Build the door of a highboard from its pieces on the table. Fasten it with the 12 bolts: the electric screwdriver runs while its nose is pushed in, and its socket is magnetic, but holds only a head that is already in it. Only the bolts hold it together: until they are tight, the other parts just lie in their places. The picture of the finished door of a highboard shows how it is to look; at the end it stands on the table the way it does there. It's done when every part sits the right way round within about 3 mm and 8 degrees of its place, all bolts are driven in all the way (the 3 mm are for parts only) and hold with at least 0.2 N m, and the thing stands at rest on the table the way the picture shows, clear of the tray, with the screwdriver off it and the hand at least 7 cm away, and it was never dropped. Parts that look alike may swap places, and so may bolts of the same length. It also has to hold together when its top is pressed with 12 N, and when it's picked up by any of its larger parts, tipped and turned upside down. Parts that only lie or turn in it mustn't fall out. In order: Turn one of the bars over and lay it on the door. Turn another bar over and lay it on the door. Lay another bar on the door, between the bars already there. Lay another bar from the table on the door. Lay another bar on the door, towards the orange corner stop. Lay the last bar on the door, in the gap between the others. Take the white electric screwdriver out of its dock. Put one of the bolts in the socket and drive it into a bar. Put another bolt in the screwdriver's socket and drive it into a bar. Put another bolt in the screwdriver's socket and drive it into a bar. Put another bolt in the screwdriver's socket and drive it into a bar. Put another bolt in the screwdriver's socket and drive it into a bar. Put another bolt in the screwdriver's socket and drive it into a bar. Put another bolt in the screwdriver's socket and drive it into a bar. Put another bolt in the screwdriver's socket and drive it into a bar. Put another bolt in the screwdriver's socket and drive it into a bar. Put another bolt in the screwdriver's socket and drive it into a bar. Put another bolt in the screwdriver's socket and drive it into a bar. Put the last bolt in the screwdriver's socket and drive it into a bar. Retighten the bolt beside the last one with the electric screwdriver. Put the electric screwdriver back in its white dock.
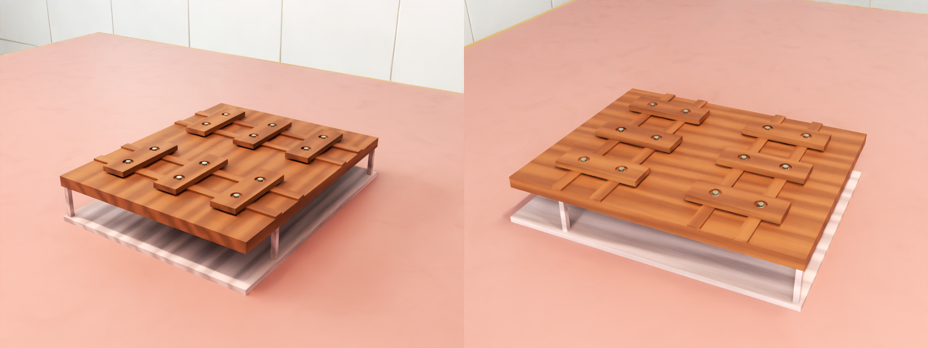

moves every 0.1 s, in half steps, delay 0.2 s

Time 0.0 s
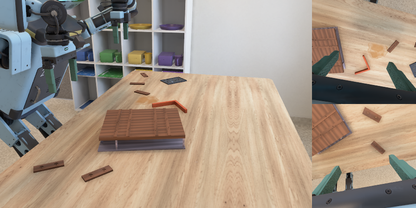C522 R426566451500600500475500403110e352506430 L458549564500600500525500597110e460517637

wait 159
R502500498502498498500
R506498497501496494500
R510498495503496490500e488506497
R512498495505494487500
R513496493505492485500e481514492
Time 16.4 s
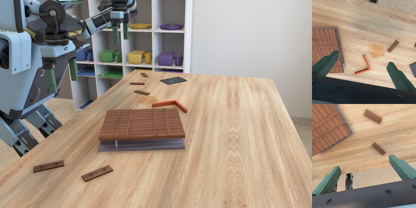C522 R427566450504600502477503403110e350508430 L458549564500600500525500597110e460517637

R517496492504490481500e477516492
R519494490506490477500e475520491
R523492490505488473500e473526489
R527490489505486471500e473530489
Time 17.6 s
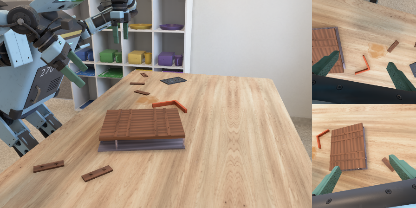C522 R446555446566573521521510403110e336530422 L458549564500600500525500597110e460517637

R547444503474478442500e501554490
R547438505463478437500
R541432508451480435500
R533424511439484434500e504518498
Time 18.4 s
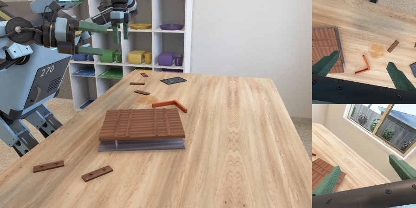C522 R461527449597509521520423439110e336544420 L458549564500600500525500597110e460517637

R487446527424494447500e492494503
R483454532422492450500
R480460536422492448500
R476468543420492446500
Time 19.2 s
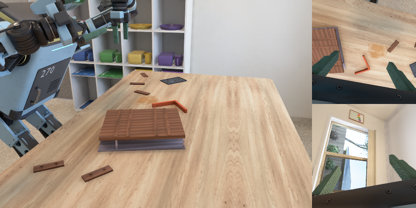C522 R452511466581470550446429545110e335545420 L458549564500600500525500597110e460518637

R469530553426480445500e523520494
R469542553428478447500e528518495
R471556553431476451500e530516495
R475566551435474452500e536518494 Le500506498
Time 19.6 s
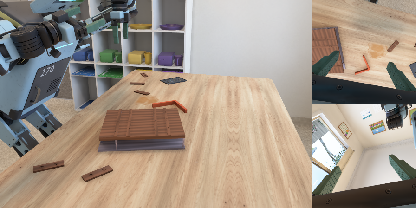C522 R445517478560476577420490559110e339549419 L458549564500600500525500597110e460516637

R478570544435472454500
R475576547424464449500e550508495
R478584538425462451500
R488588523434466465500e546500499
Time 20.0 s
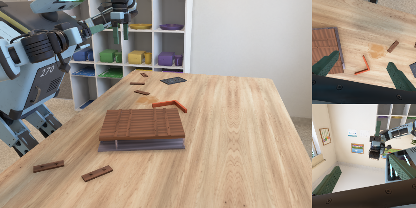C522 R440532487537501593416543533110e348552418 L458549563500600500525500597110e460517637

R495584511439468470500e546494499 Le500506500
R498578500441468472500
R499578490439468474500e544490501
R504568479442470480500
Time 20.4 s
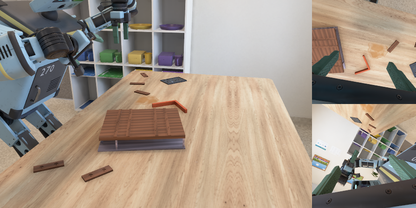C522 R438551490518538591428568486110e358552418 L459550564500600500525500597110e460518637

R505564469444472484500e539482504
R508558463446472485500
R510546459449474489500e533478507
R511538455451478491500
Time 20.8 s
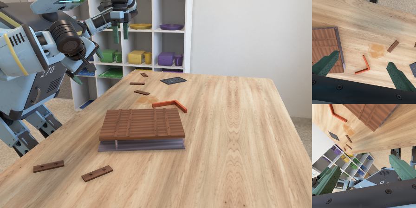C522 R440565484508571570446562443110e367549419 L459549564500600500525500597110e460518637

R511530451453480493500e525474508
R509524451455482497500 Le502510498
R509514451459484496500e523476508
R509510453462486500500 Le500508498
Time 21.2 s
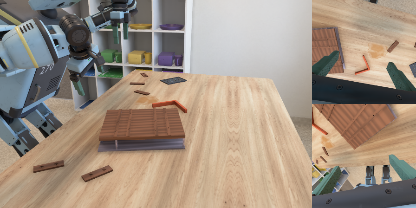C522 R442572473503591541461539417110e373544421 L458549563500600500525500597110e460516638

R510496457466486497500e517470506
R506504463470490501500 Le500508498
R506492465474492499500e509474505
R503500470478494502500 Le500508498
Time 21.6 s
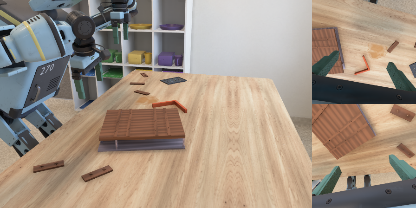C522 R444572464502599516470516406110e377540423 L458549563500600500525500597110e460516638

R506492475482494500500e507480505
R502502482486496503500
R503492488492498501500
R499500494496498500500
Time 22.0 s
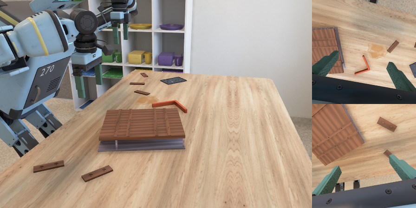C522 R445571458500600502474502403110e378537423 L458549564500600500525500597110e460517637

hold
R500500500498500500500
hold
hold
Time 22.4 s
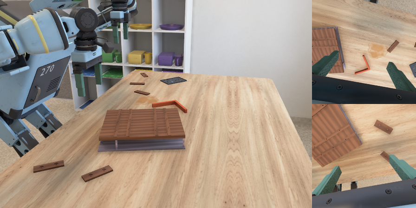C522 R445571457500600500475500403110e379536424 L458549564500600500525500597110e460517637

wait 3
L504502498498500498500
L509502493496500496500
L513502489491500495500
L518504482489498493500
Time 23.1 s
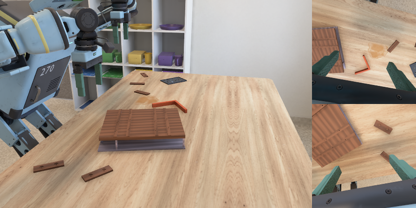C522 R445571457500600500475500403110e379536424 L459549563501600499525501597110e460517638

L524504479487498489500
L530504475485500487500e499502508
L535502472480500486500
L541500468478502482500
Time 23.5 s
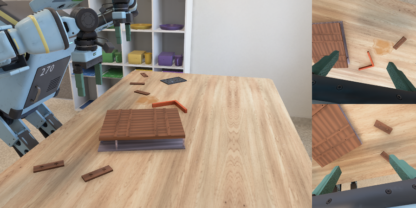C522 R445571457500600500475500403110e379536424 L464550559507599490525508597110e460518639

L545498465476502478500e499506512
L551494465473502477500
L555486464473504475500e499508514
L556482462473506471500
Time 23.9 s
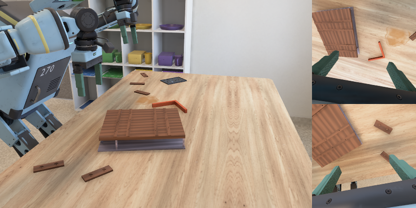C522 R445571457500600500475500403110e379537424 L473550552521594474528520594110e460520641

L558476460470508467500e500510516
L558470462470512465500
L557460464470514461500e498512520
Re496494500 L553454466469516457500
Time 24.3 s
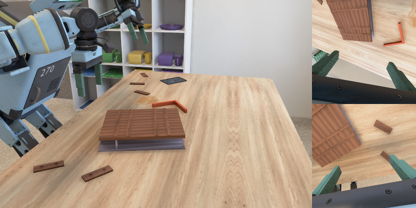C522 R445571457500600500475500403110e379537424 L486546543539579454539532587110e460523644

L545448469471518453500e498512522
L535444470473520451500
L527438473475522448500e498510522
R500504498e502510498 L516442478478526446500
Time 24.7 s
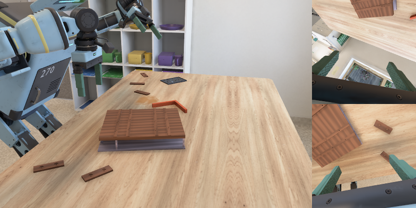C522 R445571457500600500475500403110e378535424 L497535536554551433560532573110e460525648

L500440482480530442500e494514525
Re500504500 L486448485484530441500
L471452489488532439500e496520522
L455460495492534439500e494514525
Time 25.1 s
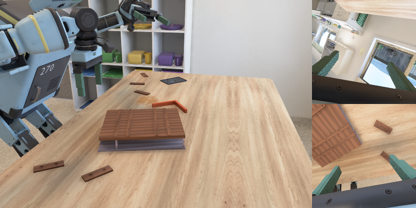C522 R445572457499600500475500403110e379537424 L499523531552517416583511554110e459529653

L446480500495536436500
L438490502497538436500
L431508509503538435500
L425524514507540435500e489510525
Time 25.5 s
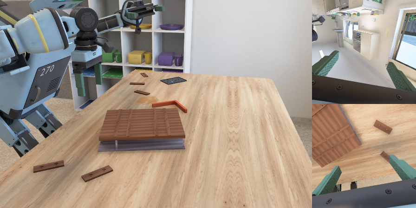C522 R445571457500600500475500403110e378536424 L489515530529492405590470530110e458533658

Re500502500 L426540520512540436500
L430560527516536440500e491516525
L437568535518536440500
L448590540522534443500e490520523
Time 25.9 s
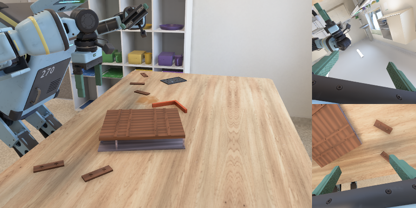C522 R445571457500600500475500403110e379536424 L472521534496493400569428502110e456535664

L456592545524532443500
L469600551529530447500e488514521
Re500498500 L480602558531530449500
L490606563533528452500e490512519
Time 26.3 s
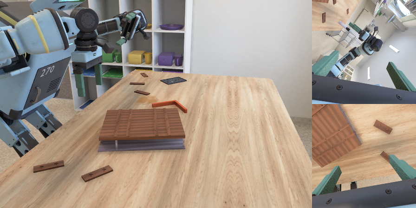C522 R445571457500600500475500403110e379537424 L461541543473518405529408474110e453539669

L499602568536526456500e490516519
L508606574538522460500
L514592577538520460500e488508517
L520586582539520464500
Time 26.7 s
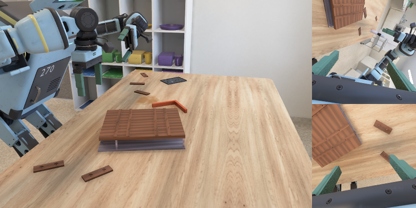C522 R445571457500600500475500403110e379536424 L459564558467551421490415449110e450541674

L525580584539518468500e489510515
Re498492500 L529568584539514470500
L530562581538512474500e489508513
Re498496500 L530552579536510476500
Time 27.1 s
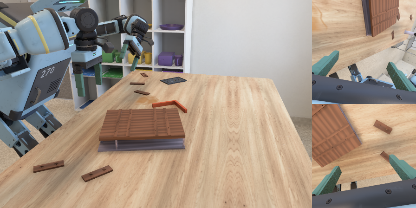C522 R445571457500600500475500403110e379537424 L464583576474579445461439431110e447542678

L528546580534508480500e491512511
Re498492498 L528532574532508481500
L525532570531506485500e493510509
Re498494498 L524518560527506485500
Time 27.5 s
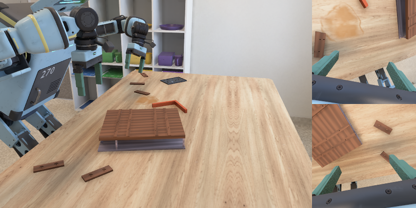C522 R445571457500600500475500403110e379537424 L470594594486594470447467422110e445544681

L518520556525504489500e495512507
Re498492500 L519508546521502490500
L514512541517500492500e496512504
Re498492498 L513502533513502493500
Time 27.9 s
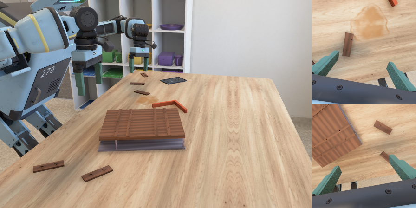C522 R445572457499600500475500403110e379537424 L475599608494599489442488420110e443545683

L507508525512502497500e498508502
Re498494498 L506500516508500495500
L501506510e500510502
Re498494500
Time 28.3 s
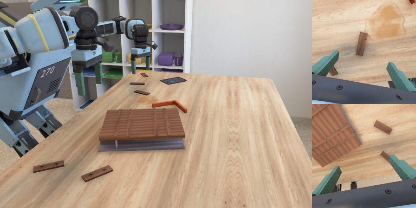C522 R445572457500600500475500403110e379537424 L477600614499600499441499419110e442545683

hold
hold
hold
hold
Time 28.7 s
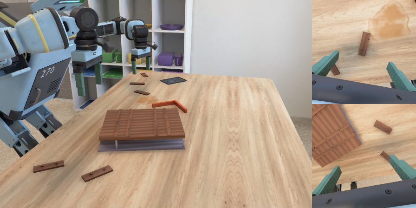C522 R445571457500600500475500403110e379536424 L478600615500600500441500419110e442545684

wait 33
L500500500500500500460
L502506498500500500460
L506518495500500500460
L509528491502500500460
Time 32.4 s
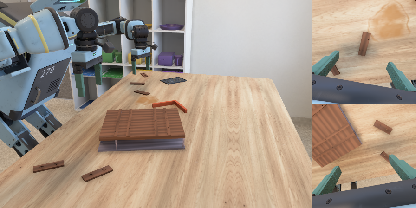C522 R445571457500600500475500403110e379536424 L478600615500600500441500419095e442545683

L511536489500500500466
L513540489500500500500
L513542491
L513542491
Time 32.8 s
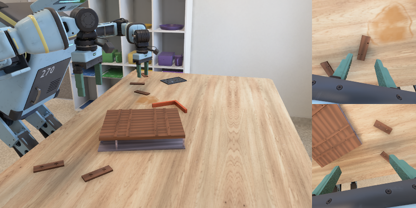C522 R445571457500600500475500403110e379536424 L480608613499600500441500419046e445548681

L511542491
L509538493
L506534495
L504532498
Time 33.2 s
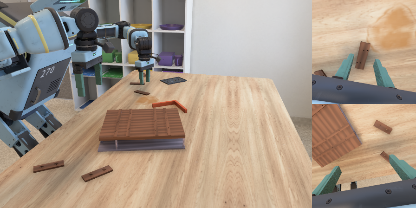C522 R445571457500600500475500403110e379536424 L483617611499600501441500419046e447551678

L504532498500500500500
L502532498e505504493
L502530500
L500530500
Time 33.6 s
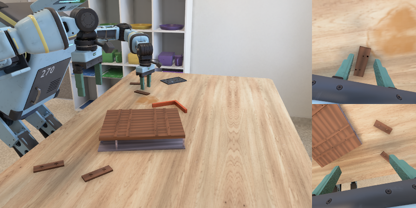C522 R445571457500600500475500403110e379536424 L483624610499600501441500419046e449553677

L500530500
L500524500
L500516500
L500510500
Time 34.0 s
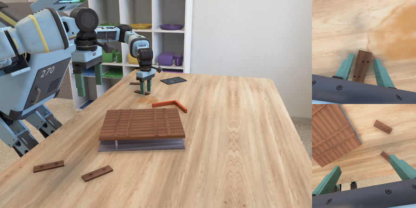C522 R445571457500600500475500403110e379536424 L484630610499600501441500419046e449555676

hold
hold
L500502500500500500460
L500502500500500500460
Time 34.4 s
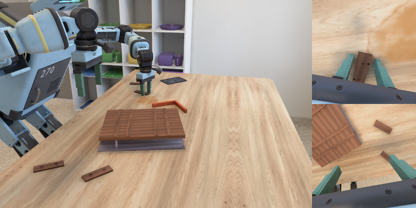C522 R445571457500600500475500403110e379536424 L484631610499600501441500419046e449556676

L500502502500500500463
hold
hold
hold
hold
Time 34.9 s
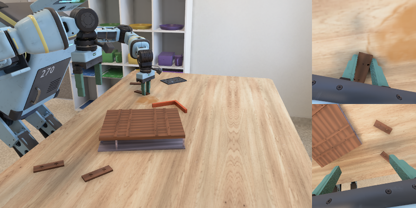C522 R445571457500600500475500403110e379536424 L484631610499600500441500419030e449556676

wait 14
R500500502502500500460
R505502512508502497460 L500490500
R513506525514502497460 L500478500
R521512548527502493462 L500462496496498502500
R531518571543504490500 L499450490488496503500
R539522588557506486500 L499434472475492509500
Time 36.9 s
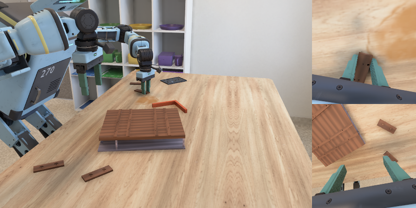C522 R447572461502600508474508404070e379538424 L483628610499600500441500419030e449554677

R544522598563506486500e502536496 L497420454459486514500
R547520602565506485500 L499418434448482519500
R547518602567506485500 L501424415442480522500
R549516602569504485500 L502438399444482524500e509508491
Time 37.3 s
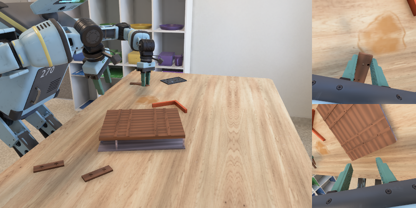C522 R456577481512587548473549417054e381546423 L483612602493597476449476418030e445552680

R548512600569504485500e521562510 L501452391446484526500
R546512598567504487500 L501462387446486526500
R546512596567504487500 L501466387448486525500
R541514588563504490500 L501470389451488529500
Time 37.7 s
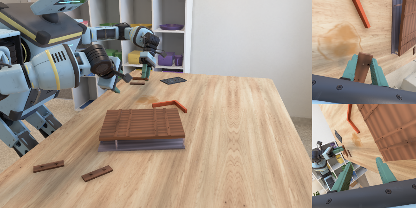C522 R466580503521551583478585453054e385560426 L484599580482576438467436431030e449555676

R538508575555502490500e531612547 L503466389451490529500
R530506553541502492500 L501466391451490529500
R518504534528502495500e510576541 L501468393451492531500
R508500517516502496500 L502468399455494529500
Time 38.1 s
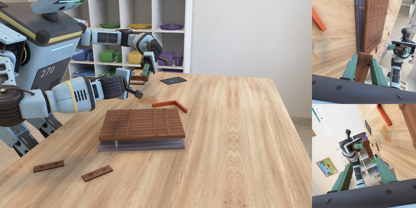C522 R474583521524510597484598494054e392582435 L484592556476543413489410458030e455567666

L503472409458496526500
L501480434468498519500
L500488458479498512500
L500494480491498507500
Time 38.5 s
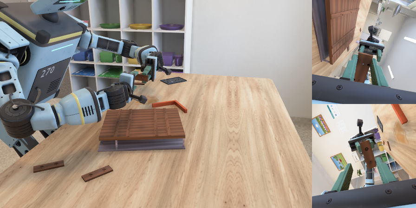C522 R476583524526500597485599504054e392588438 L485585535473508404510401489030e457581651

hold
hold
hold
hold
